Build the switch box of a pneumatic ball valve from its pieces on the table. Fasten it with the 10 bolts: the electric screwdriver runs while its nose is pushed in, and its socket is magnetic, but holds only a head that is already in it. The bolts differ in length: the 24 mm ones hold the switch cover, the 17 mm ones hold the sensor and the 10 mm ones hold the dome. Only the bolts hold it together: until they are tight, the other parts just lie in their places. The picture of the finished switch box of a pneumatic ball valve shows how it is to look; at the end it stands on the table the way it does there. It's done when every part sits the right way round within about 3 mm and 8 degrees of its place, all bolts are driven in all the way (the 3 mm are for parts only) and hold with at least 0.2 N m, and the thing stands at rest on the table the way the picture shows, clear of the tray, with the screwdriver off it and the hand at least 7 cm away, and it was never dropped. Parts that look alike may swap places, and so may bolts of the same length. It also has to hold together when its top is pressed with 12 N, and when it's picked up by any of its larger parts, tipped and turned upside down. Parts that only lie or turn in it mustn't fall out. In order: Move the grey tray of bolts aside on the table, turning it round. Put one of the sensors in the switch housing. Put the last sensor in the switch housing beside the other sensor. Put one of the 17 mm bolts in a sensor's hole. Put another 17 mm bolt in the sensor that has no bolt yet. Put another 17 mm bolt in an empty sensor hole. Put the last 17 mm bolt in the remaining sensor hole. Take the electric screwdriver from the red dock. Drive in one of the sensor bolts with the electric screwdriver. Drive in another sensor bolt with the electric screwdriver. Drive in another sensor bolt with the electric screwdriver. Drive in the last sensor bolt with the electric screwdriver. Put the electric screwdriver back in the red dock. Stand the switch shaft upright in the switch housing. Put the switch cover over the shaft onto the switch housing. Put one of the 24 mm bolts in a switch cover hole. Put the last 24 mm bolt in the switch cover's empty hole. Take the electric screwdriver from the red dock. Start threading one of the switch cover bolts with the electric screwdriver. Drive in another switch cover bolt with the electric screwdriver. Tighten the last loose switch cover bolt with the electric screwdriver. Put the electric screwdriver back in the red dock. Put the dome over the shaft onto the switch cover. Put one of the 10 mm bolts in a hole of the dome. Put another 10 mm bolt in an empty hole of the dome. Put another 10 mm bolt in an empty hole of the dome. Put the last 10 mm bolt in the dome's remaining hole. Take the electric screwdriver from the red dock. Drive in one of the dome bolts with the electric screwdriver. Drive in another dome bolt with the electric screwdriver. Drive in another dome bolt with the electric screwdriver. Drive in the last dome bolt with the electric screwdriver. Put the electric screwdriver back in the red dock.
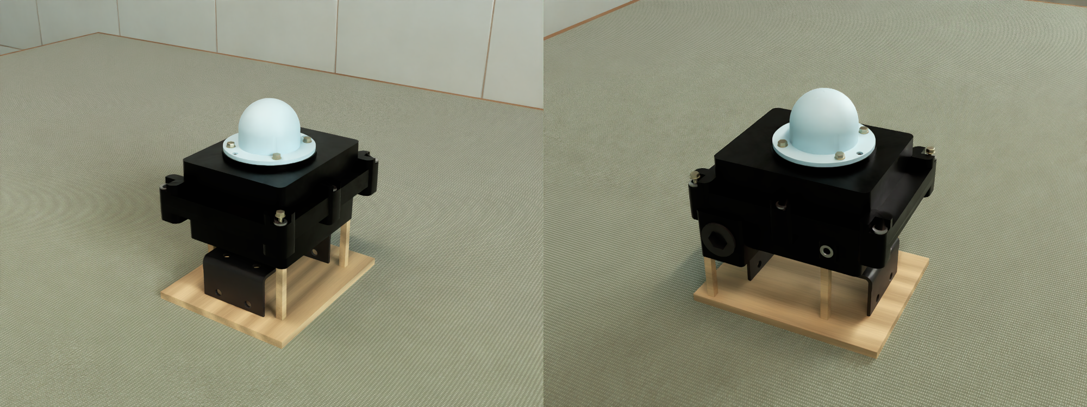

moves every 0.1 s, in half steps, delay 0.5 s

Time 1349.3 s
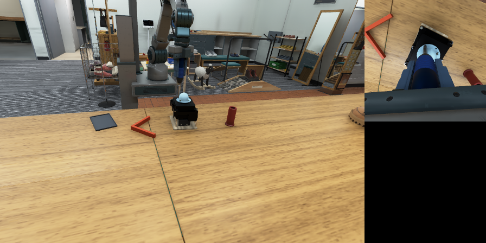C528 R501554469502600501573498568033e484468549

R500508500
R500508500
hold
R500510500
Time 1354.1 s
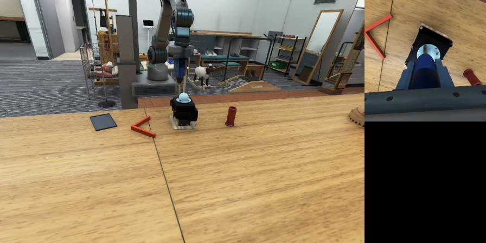C528 R501554469502600501574498567033e484468549

hold
hold
hold
hold
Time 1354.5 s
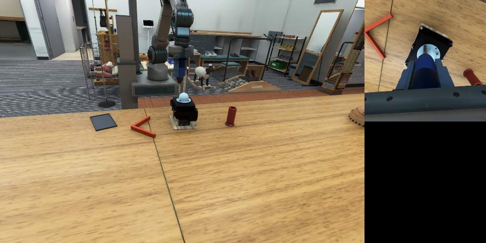C528 R501554469502600501574498567033e484468549

hold
hold
hold
hold
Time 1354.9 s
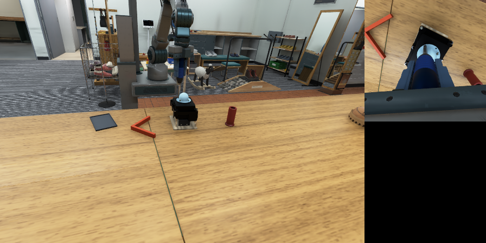C528 R501554469502600501574498567033e484468549

hold
hold
hold
hold
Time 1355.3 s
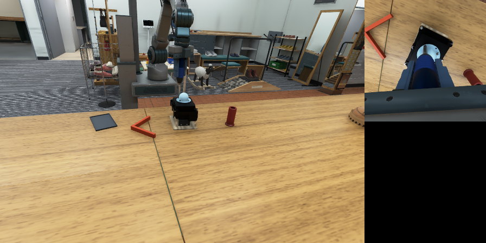C528 R501554469502600500574498567033e484468549

hold
hold
hold
R500504500
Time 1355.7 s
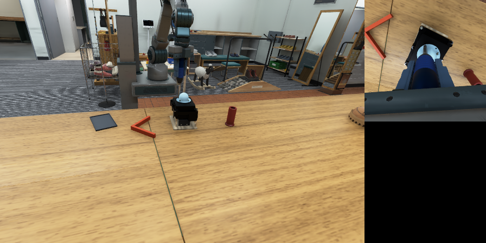C528 R501554469502600500574498567033e484468549

R500502500
R500494500
R500486500
R502478502
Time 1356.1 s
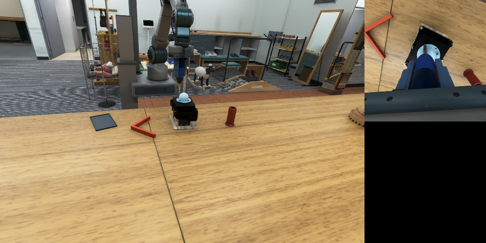C528 R501554469502600500574498567033e484468549

R504464502
R514464504
R530472503
R544486505
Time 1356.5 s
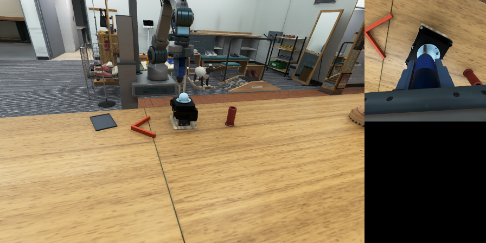C528 R501553469502600501574498567033e484468549

R550498503
R544504501
R532504503
R518502502
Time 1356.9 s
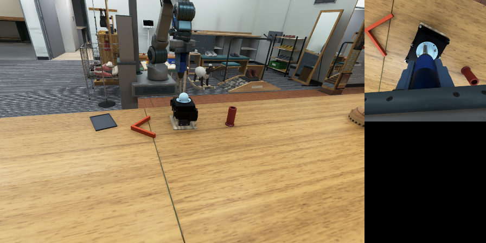C528 R505547469502600501574498567033e484467551

hold
hold
hold
hold
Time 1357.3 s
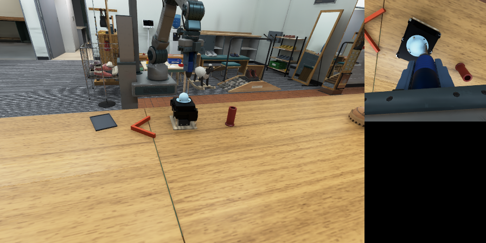C528 R513547470502600501574498567033e487468550

hold
hold
hold
hold
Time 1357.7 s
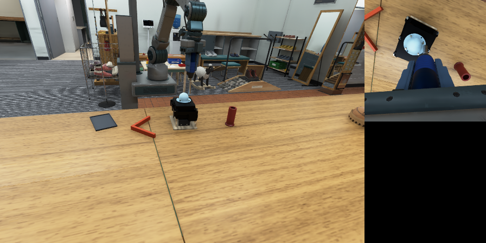C528 R514548470502600501574498567033e487468550

hold
hold
hold
hold
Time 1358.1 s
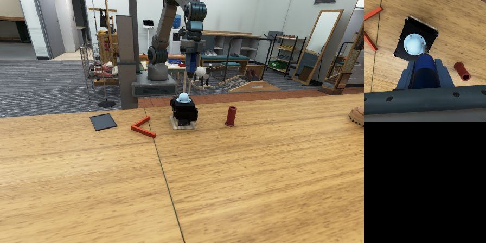C528 R514548470502600501574498567033e487468550

hold
hold
hold
hold
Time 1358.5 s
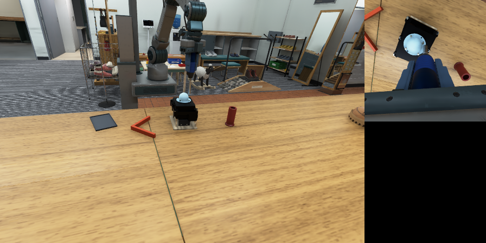C528 R514548470502600501574498567033e487468550

hold
hold
hold
hold
hold
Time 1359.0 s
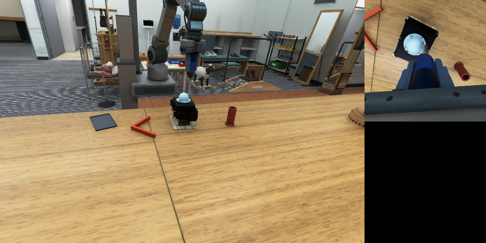C528 R514548470502600501574498567033e487468550

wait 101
R498498502
R496500502
R494502504
R494504502
R492504502
R492506502
R494506504
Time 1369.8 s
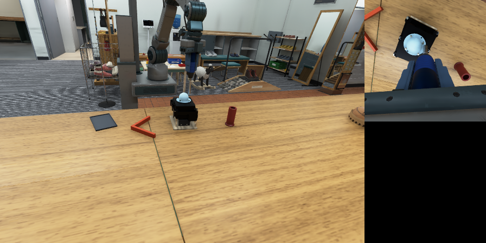C528 R513548470502600501574498567033e487468550

R498508502
R498506500
R500506500
R500504500
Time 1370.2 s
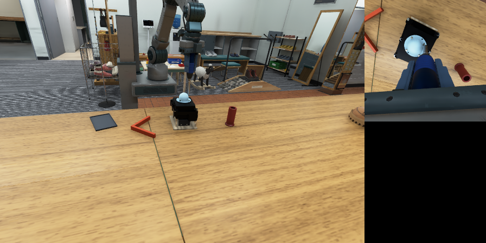C528 R512549470502600501574498567033e487468550

hold
R500502500
hold
R500502502
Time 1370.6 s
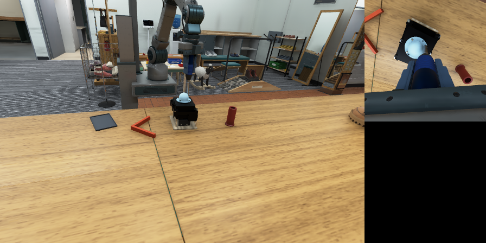C528 R511551470502600501574498567033e487468550

hold
R500498500
R500498500
hold
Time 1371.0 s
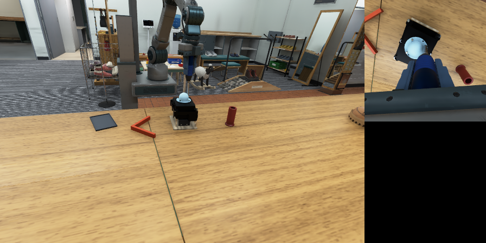C528 R511552470502600501574498567033e487468550

hold
hold
hold
hold
